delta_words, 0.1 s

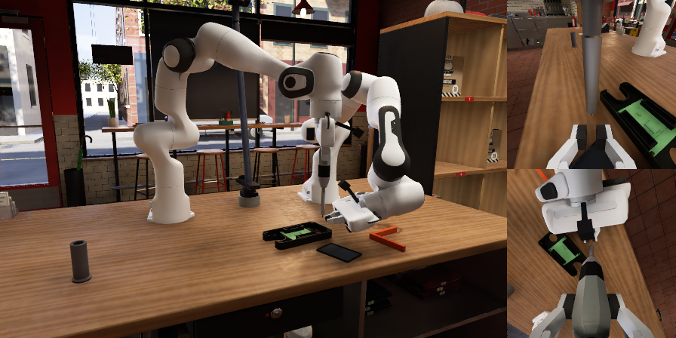R 207 145 989, 1 100 0, -12 0 -99, 34. L 232 342 989, -96 27 -3, -3 0 100, 10. Camera 451, 0 18 98, 100 0 0

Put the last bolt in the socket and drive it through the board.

R left 11 up 2 away 7 ccw 1 close 34 L right 11 up 4 away 21 tipright 3 close 10
